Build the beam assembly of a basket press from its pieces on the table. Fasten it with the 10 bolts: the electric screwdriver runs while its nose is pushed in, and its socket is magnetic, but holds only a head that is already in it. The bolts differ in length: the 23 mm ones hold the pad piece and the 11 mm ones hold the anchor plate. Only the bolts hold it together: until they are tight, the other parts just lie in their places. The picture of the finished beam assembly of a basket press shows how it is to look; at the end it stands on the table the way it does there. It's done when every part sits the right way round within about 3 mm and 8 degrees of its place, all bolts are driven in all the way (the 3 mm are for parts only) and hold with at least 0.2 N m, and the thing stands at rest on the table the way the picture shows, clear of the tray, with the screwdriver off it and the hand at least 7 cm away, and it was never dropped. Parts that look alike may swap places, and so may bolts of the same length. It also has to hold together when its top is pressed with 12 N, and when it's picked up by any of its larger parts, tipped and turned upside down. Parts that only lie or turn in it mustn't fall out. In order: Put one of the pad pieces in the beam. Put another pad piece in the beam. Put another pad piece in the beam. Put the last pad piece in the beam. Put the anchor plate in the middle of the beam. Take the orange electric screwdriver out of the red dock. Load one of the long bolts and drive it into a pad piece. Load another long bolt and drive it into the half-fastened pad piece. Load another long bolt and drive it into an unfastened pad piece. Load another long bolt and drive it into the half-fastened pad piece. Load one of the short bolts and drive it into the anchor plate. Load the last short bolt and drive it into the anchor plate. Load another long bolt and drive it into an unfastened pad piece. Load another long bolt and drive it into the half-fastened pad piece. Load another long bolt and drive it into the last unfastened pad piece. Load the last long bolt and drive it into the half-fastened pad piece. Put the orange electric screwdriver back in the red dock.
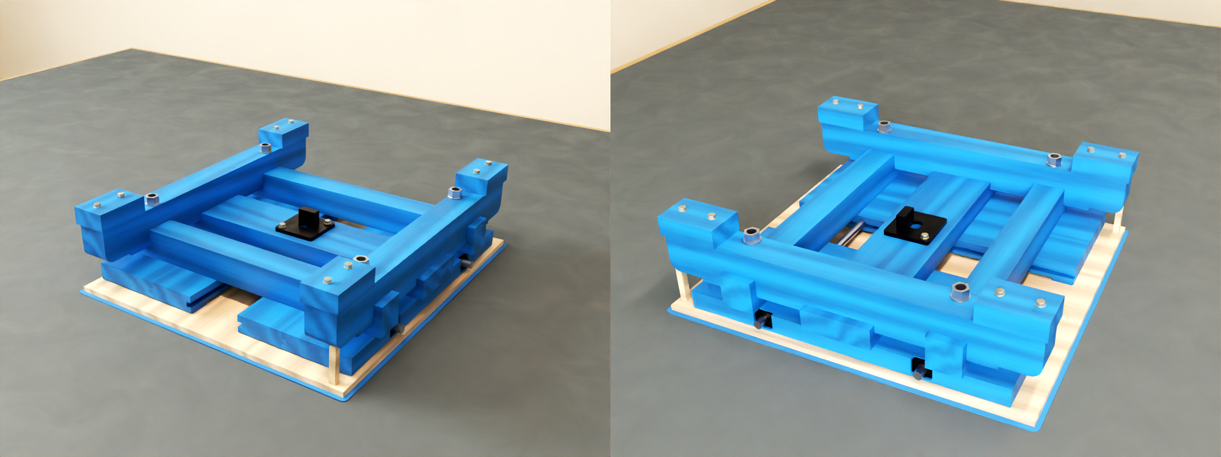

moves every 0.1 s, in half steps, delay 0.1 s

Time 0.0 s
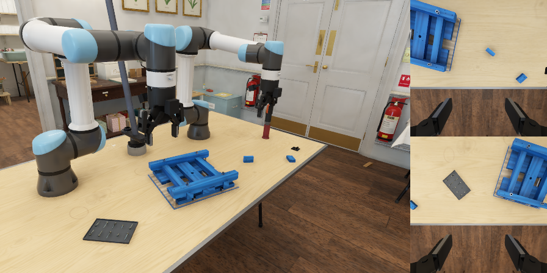C523 R472580420499600500568500573085 L570589519500600500568500573085

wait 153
L499504503500502500500
L498508507500504500490
L496516514500506500500
L495526521500512500500
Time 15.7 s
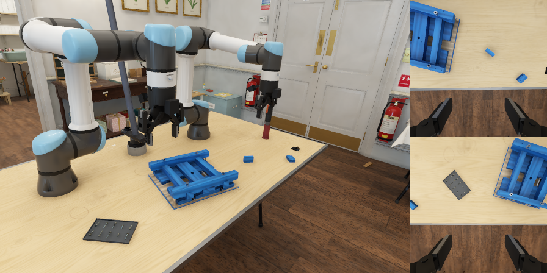C523 R472580420499600500568500573085 L569591521499600500570500571075

L492544532500518500500
L491558541500522500500
L489566548499526498500
L486572551499528498500
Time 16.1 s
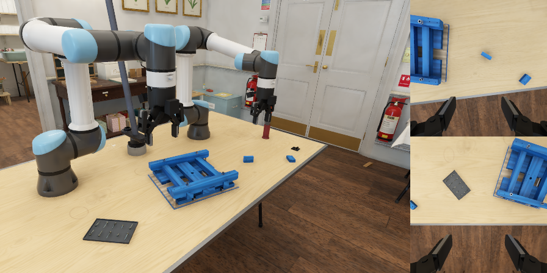C523 R472580420499600500568500573085 L567603529499600500581500559075

L486574551499530498500
L486580550500532500500
L487582547500530500500
L488584544502530499500
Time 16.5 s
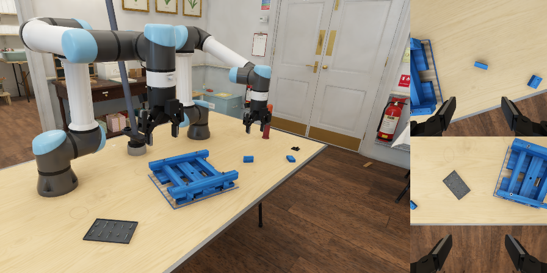C523 R472580420499600500568500573085 L564620540499600500592501538075

L492580537501528497500
L493576528499526498500
L494566519499520498500
L496552512499514498500
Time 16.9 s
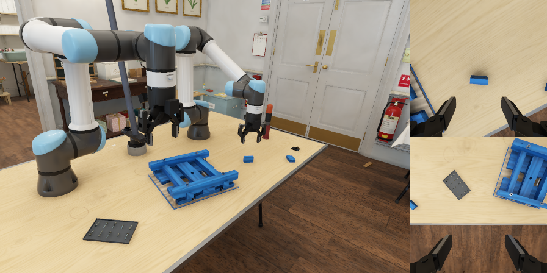C523 R472580420499600500568500573085 L563637547500600500598500520075

L498532505500508500500
L501518502
hold
L500502500
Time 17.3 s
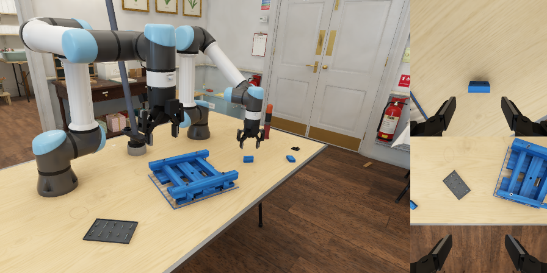C523 R472580420499600500568500573085 L563641547500600500599500516075

hold
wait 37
L500506500
L500512500
L502522499
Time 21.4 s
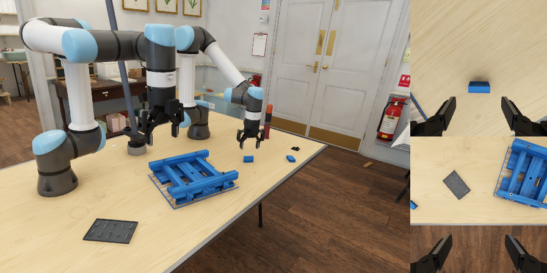C523 R472580420499600500568500573085 L562642547500600500599500517075

L502532499502502499500
L502540499
L500542500
L500536500
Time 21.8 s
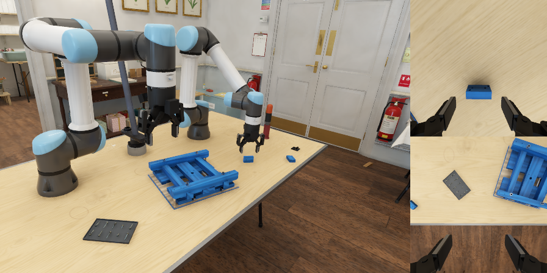C523 R472580420499600500568500573085 L563649547500600501599500516075

L500526500
L500518500
L499510498
hold
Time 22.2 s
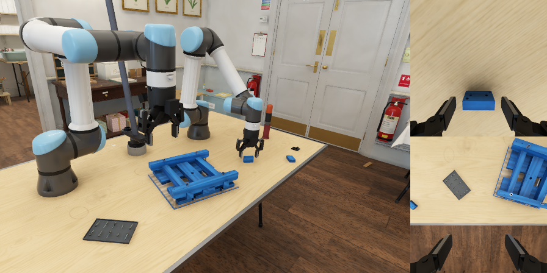C523 R472580420499600500568500573085 L563655547500600501599500516075

hold
L501500502500500500467
hold
L500500500
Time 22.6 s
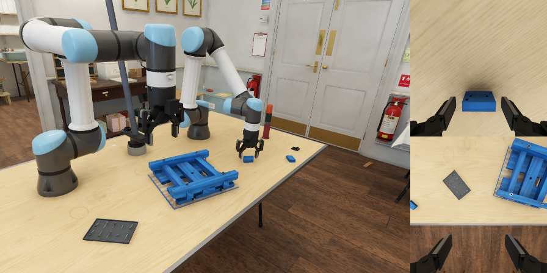C523 R472580420499600500568500573085 L563655547500600501599500516056

hold
hold
hold
L500500500500500500490
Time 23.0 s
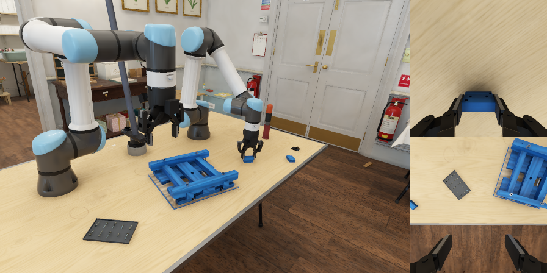C523 R472580420499600500568500573085 L563655547500600501599500516050

hold
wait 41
R503500503 L500496500
R507500508502498499463 L500488500
R515502518506494500500 L497474497496500499500
